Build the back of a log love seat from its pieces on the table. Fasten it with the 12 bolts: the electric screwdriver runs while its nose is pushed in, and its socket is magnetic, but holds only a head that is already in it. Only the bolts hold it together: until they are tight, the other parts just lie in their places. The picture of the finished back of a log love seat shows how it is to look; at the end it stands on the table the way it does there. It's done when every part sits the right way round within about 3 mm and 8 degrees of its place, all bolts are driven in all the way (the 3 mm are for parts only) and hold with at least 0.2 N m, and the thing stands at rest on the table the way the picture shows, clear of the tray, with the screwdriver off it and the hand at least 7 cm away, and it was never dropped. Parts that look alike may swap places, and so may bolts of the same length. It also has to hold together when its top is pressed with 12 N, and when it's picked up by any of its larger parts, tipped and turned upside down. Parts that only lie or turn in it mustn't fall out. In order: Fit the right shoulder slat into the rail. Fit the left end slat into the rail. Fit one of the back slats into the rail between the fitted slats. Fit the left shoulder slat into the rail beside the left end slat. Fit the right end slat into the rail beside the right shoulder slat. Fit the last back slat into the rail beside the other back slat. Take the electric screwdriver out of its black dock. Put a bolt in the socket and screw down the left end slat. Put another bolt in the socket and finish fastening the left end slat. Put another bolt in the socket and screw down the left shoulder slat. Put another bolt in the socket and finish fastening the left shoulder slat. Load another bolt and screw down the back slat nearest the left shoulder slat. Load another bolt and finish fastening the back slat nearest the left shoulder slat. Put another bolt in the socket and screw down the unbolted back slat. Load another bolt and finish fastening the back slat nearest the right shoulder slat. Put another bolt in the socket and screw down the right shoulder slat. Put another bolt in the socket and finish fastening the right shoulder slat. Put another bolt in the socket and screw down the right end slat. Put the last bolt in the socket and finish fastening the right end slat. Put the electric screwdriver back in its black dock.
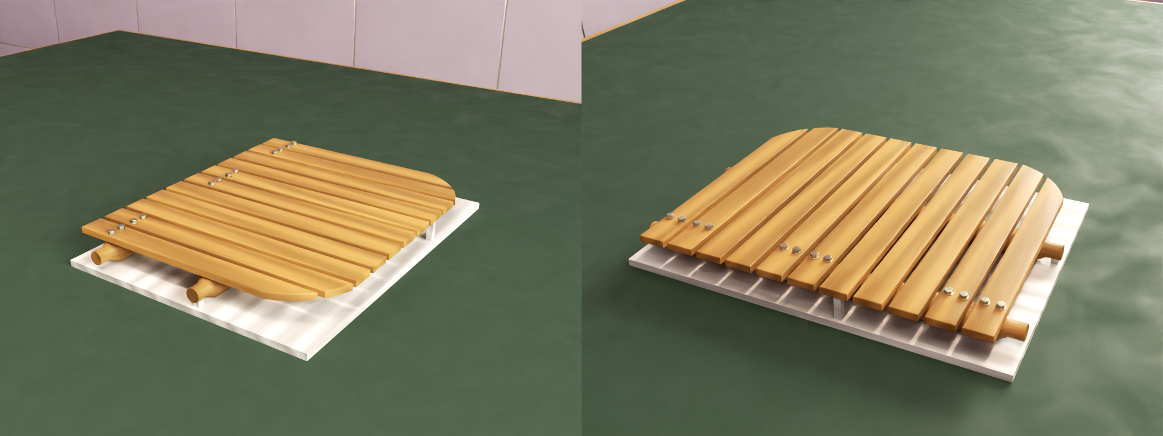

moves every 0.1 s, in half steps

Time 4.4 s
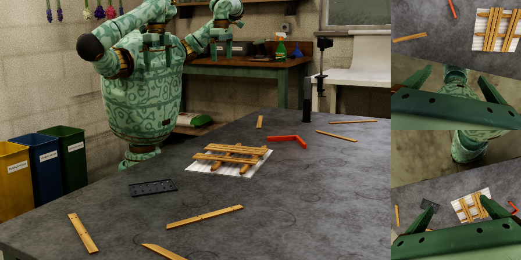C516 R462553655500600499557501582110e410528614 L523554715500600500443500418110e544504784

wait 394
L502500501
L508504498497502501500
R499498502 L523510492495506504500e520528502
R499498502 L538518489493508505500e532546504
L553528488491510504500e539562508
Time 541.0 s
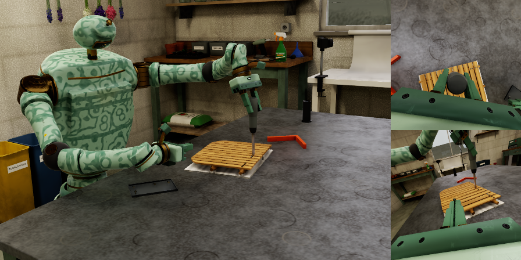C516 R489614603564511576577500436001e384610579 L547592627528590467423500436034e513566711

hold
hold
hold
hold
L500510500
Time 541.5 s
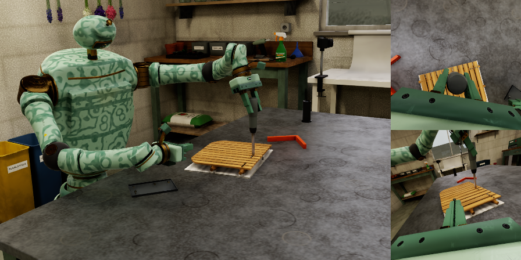C516 R489614603564511576577500436001e384610579 L547592627527590467423500436034e513566711

hold
hold
hold
hold
hold
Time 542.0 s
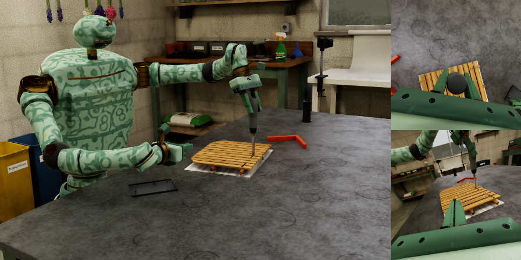C516 R489614603564511576577500436001e384610579 L547592627527590467423500436034e513566711

hold
hold
hold
hold
hold
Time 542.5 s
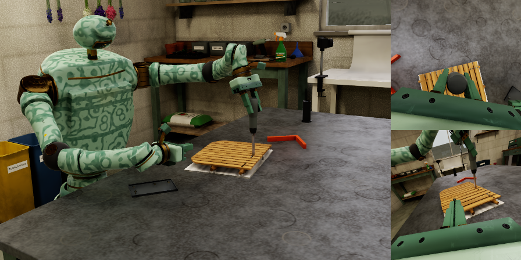C516 R489614603564511576577500436001e384610579 L547592627528590467423500436034e513566711

hold
hold
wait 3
L502502501502498501500
L502494501502494501500
L501484503
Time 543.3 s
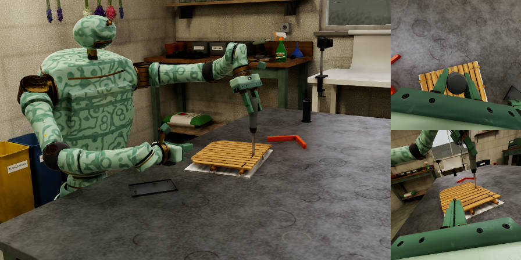C516 R489614603564511576577500436001e384610579 L547591627528591468424500435034e513565710

L499474502
L499472502
hold
L497496501
hold
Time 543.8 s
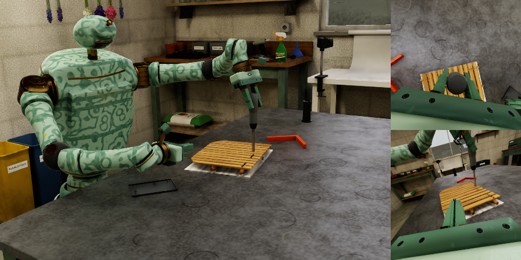C516 R489614603564511576577500436001e384610579 L547588627528591468425500434034e513563710

hold
hold
L499490502
L497482501
L489466496500502500500
L477452492500504500500
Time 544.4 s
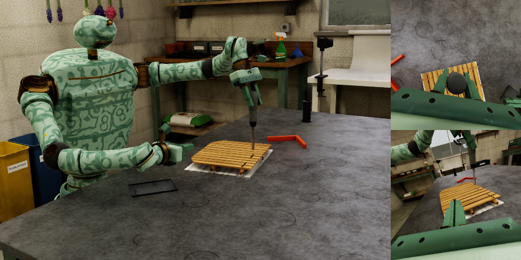C516 R489614603563511576577500436001e384610579 L547585627527591468424500435034e513562709

L462448485500506500500
L448454478500508500500
L435462468500512500500
L427466463500514500500
L420468462500514500500
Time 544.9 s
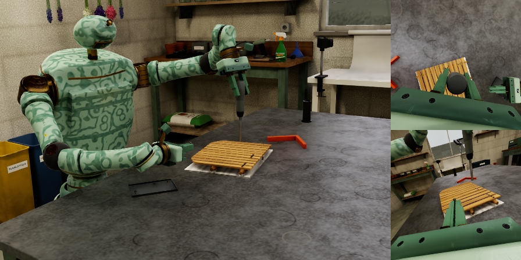C516 R489614603563511576577500436001e384610579 L533574620525591466419500441034e511555704

L419466464500514500500
L418466463500514500500
L414468461500514500500
L406470458498514499500
L398472456498514499500
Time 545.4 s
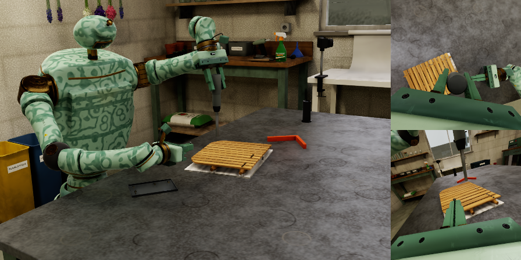C516 R489614603563511576577500436001e384610579 L511567610521591463412500452034e507548695

L398476456500512500500
L403480456500510500500
L427486466
L456492480499504502500
L481494494499502502500
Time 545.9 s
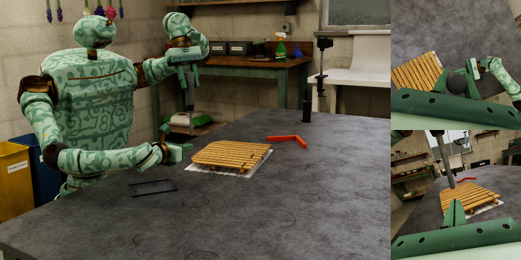C516 R489614603564511576577500436001e384610579 L491563600518591462409501458034e500542685

hold
hold
L499498502
hold
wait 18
R499494502
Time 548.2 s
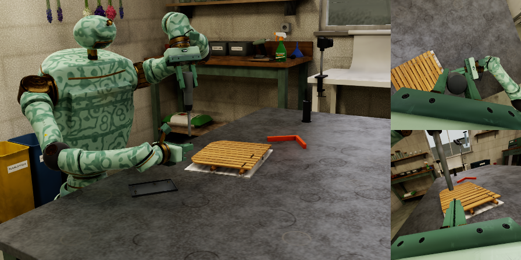C516 R489614603564511576577500436001e384610579 L490563600517591462409500459034e500542684

R497484501
R496478500
R496478500
R498482499
R500486500
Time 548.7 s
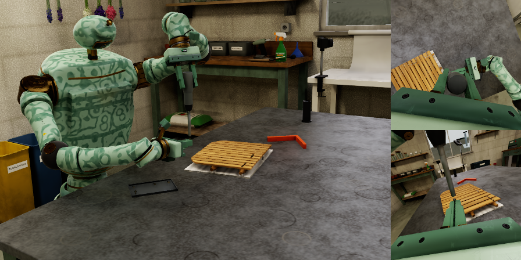C516 R489610603564512576577500436001e383608577 L490563600517591462409500459034e500542684

R499488502
R498490503
R499490502
R501490503
R501486503
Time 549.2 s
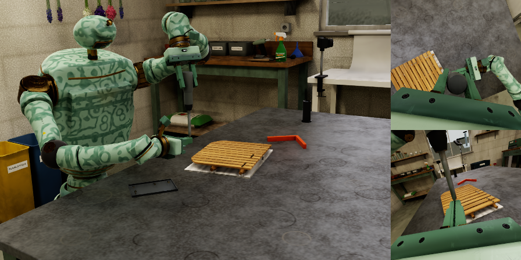C516 R489608603563512576577500436001e383607577 L490563600518591461409500459034e500542684

R499482502
R498480499
R500482500
R499484502
hold
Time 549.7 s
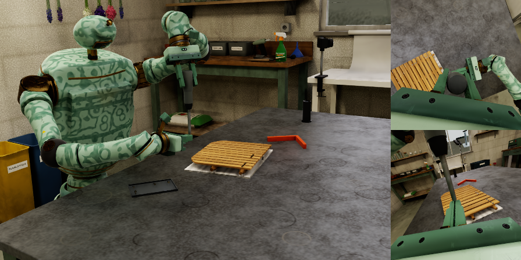C516 R489605603564513576577500436001e383606576 L490562600518591461409500459034e500542684

R499492502
R501498503
R500504504
R498504503
R497502501
